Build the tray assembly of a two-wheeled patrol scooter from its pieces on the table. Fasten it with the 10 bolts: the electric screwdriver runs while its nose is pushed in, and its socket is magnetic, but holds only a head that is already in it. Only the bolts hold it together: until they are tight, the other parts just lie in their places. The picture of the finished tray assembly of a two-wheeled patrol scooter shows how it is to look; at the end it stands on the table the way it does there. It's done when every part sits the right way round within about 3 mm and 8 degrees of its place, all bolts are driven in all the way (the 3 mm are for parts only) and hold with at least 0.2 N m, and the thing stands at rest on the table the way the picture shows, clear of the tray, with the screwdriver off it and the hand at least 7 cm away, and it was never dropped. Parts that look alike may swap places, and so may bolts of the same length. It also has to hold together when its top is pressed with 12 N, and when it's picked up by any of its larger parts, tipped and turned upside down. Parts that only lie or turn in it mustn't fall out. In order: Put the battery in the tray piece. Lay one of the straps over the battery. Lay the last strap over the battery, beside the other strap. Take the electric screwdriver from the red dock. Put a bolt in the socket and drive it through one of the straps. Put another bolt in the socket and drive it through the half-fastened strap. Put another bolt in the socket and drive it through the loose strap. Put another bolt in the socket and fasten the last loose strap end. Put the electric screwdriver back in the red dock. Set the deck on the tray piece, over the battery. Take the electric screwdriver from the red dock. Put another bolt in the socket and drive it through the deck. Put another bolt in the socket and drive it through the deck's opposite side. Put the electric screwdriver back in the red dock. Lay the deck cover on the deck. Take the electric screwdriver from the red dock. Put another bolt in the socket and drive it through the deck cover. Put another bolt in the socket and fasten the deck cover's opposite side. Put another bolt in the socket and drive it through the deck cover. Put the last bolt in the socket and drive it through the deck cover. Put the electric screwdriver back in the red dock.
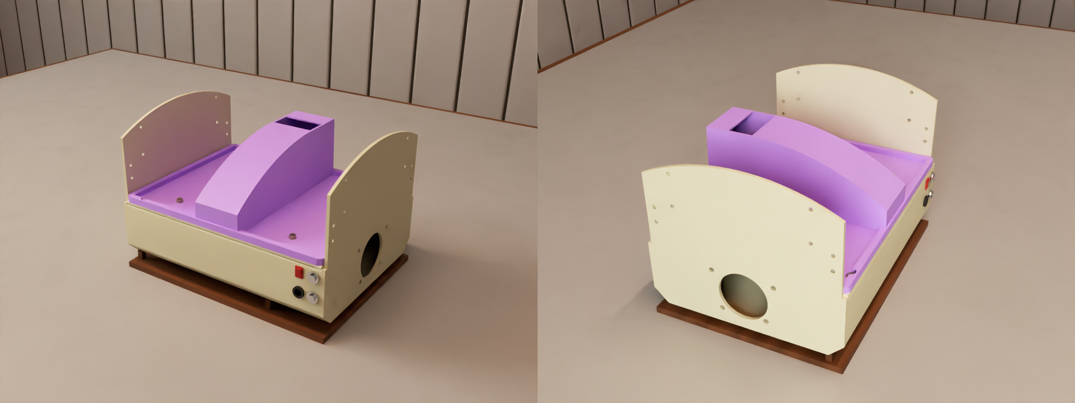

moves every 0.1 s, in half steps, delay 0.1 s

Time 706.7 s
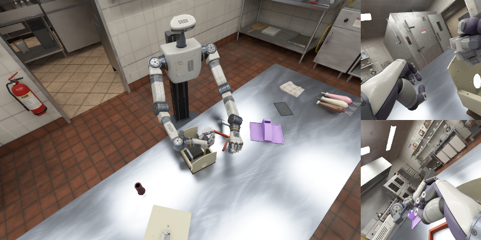C549 R535717410578497562562492422000t518531623i523543623m505541622r490539573l478538572e449720474 L558736386476575438499564577003t517466607i518440608m506457574r490460566l479461559e571720516

R501478503
R502460501
R503448499
R502448501
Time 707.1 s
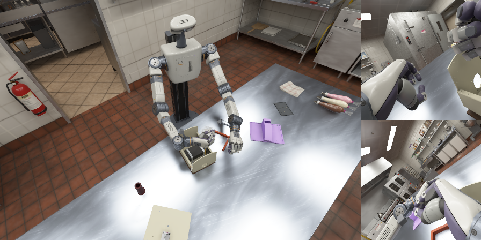C549 R536712411578497563562492422000t518531623i523543623m505541622r490539573l478538572e448719473 L558736386476575438499564577003t517466607i518440608m506457574r490460566l479461559e571720516

R503456499
R501472498499502502500
hold
R500496500499500502500
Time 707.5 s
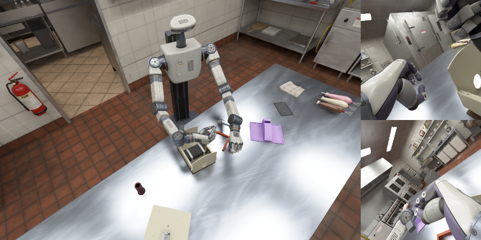C549 R536704410578497562562492422000t518531623i523543623m505541622r490539573l478538572e447718472 L558736386476575438499564577003t517466607i518440608m506457574r490460566l479461559e571720516

hold
hold
hold
hold
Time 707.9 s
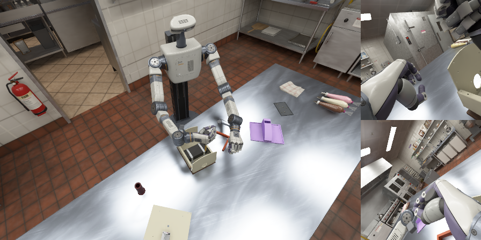C549 R536704410578497562562492422000t518531623i523543623m505541622r490539573l478538572e447717472 L558736386476575438499564577003t517466607i518440608m506457574r490460566l479461559e571720516

hold
hold
hold
Ri499497499
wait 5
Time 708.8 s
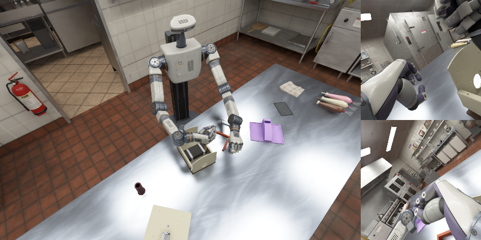C549 R536704410578497562562492422000t518531623i523543623m505541622r490539573l478538572e447718472 L558736386476575438499564577003t517466607i518440608m506457574r490460566l479461559e571720516

hold
hold
hold
hold
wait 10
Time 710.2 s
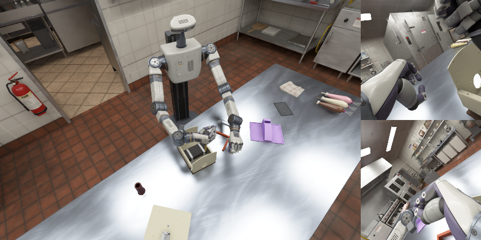C549 R536704410578497562562492422000t518531623i523543623m505541622r490539573l478538572e447718472 L558736386476575438499564577003t517466607i518440608m506457574r490460566l479461559e571720516

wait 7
Rt502505499
hold
hold
R502500501
R501500503 L501500503 B500499501
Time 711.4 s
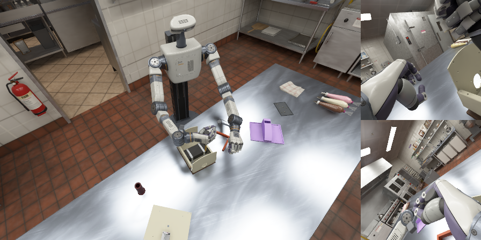C549 R536704410578497562562492422000t519531623i523543623m505541622r490539573l478538572e447718472 L558736386476575438499564577003t517466607i518440608m506457574r490460566l479461559e571720516

R503498504 L503500504 B501497501
R502498505 L502500505 B502496502
R502498505t501505499 L500500504 B502495502
R504500506499502502500 L504500506 B501494502
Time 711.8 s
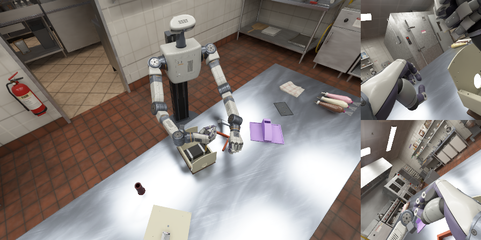C549 R537704410578497563562492422000t519531623i523543623m505541622r490539573l478538572e447718472 L558736386476574437498564577003t517466607i518440608m506457574r490460566l479461559e571721516

R505498509 L506500507500502500500 B502493503
R504496511 L503498508 B503492504
R506500507499502502500e490506502 L506500507500502500500 B503491504
R506500510 L505502509 B503491504
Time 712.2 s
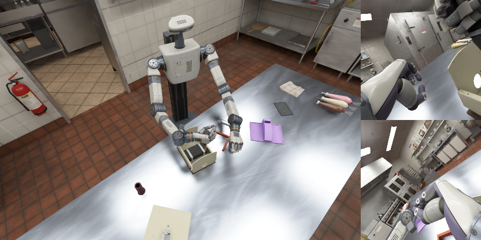C549 R536704411578497563562492422000t519531623i523543623m505541622r490539573l478538572e444720470 L559736386477574437498564577003t517466607i518440608m506457574r490460566l479461559e570721516

R506498511498502499500 L504500511500502500500 B503490504
R507496514498502499500 L506496511 B504489505
R507498514499502502500 L507498512500502500500 B504488505
R507500512499502502500 L508502511502504501500 B504487506
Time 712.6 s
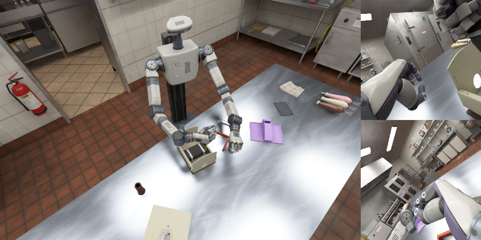C549 R537704411578497563562492422000t519531623i523543623m505541622r490539573l478538572e441722468 L559736386477574437498564577003t517466607i518440608m506457574r490460566l479461559e569723516

R508500515499502502500 L506500511 B504486506
R511498514499504502500 L507498512500502500500 B504485506
R508498515 L508500515498502499500 B505485506
R510498516500502500500 L509500513500504500500 B505485507
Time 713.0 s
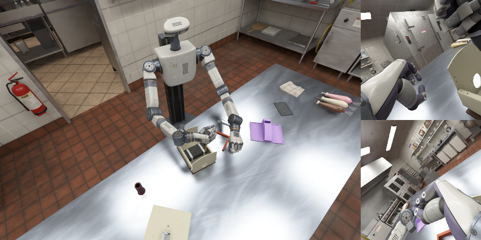C549 R537704411578498562562492422000t519531623i523543623m505541622r490539573l478538572e435725464 L559736386476575438498564577003t517466607i518440608m506457574r490460566l479461559e567725516

R513500515500502500500 L509500513 B504485507
R512498517497504501500 L509498513500502500500 B504485507
R509496518e489506504 L508498515498502499500 B505484507
R510498516500502500500 L509500513500504500500 B505483507
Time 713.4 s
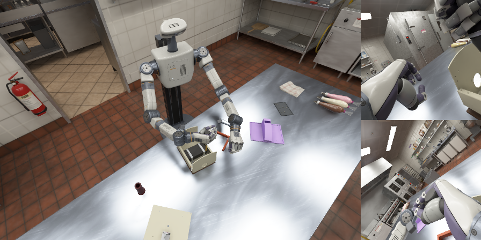C549 R537704411578497562562492422000t519531623i523543623m505541622r490539573l478538572e433727461 L559736387477575438498564577003t517466607i518440608m506457574r490460566l479461559e566725516

R511500514500502500500 L510502511 B504483507
R513500515499504502500t500504499 L510500511500504500500 B504484507
R512496517499504502500 L508498515 B504484506
R512498517 L511498514499502502500 B504484506
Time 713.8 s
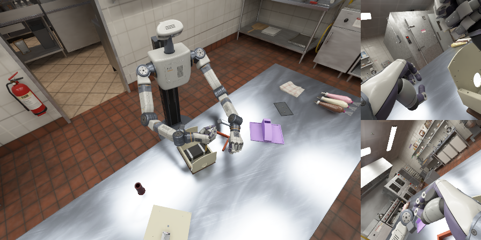C549 R537704411578497562562492422000t518531623i523543623m505541622r490539573l478538572e428728457 L559736387476575438499564577003t517466607i518440608m506457574r490460566l479461559e563726515

R510500516500502500500 L509500513500502500500 B504484507
R512500512499504502500 L510500511500504500500 B504484507
R511498514 L510500511 B504485507
R512496512 L511500510500502500500 B503486506
